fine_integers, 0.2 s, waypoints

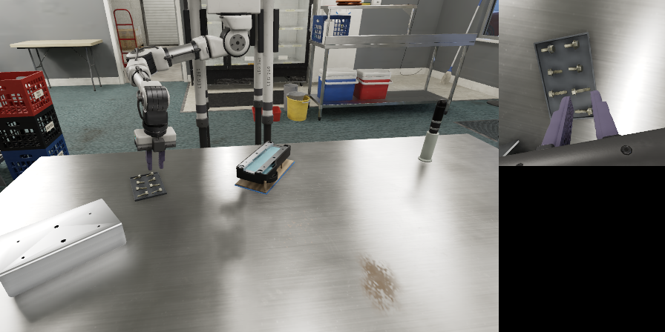R 639 -289 81, -14 -17 -98, -38 92 -10, 24. Base. Camera 1500 -92 520, -88 10 -47, 12 99 -1
63897,-28891,8083,5663,-29140,2075,2383,0,0,0

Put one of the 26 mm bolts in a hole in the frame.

64159,-29476,7999,1566,-29727,-37,2381,0,21,1
